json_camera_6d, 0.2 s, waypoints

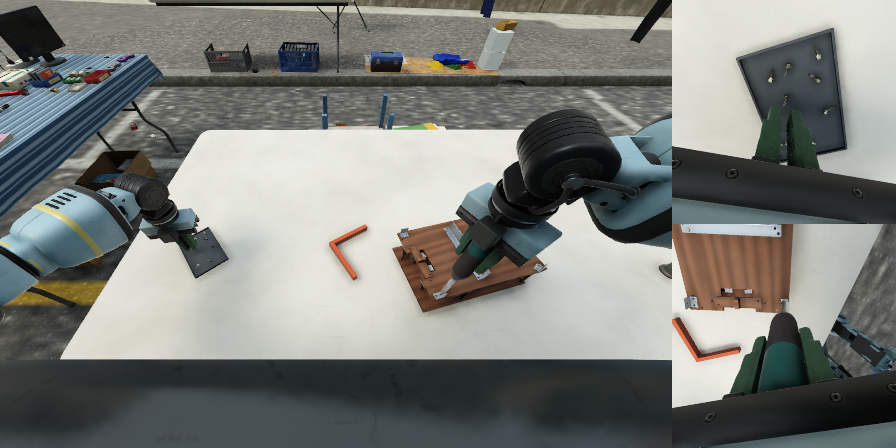R 235 57 414, 1 62 79, 51 68 -53, 33. L -411 59 675, 1 62 79, 98 -15 11, 8. Base. Camera 606, 0 -62 -78
{"right": {"position": [0.235, 0.057, 0.414], "rotation": [0.863, -0.401, 0.308, 0.506, 0.677, -0.535], "gripper": 0.033}, "left": {"position": [-0.411, 0.059, 0.675], "rotation": [-0.186, -0.771, 0.609, 0.983, -0.150, 0.110], "gripper": 0.008}, "base": [0.000, 0.000, 0.000]}

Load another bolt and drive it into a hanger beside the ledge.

{"right": {"position": [0.235, 0.058, 0.414], "rotation": [0.863, -0.401, 0.308, 0.506, 0.677, -0.534], "gripper": 0.001}, "left": {"position": [-0.411, 0.059, 0.675], "rotation": [-0.186, -0.771, 0.609, 0.983, -0.150, 0.110], "gripper": 0.009}, "base": [0.000, 0.000, 0.000]}
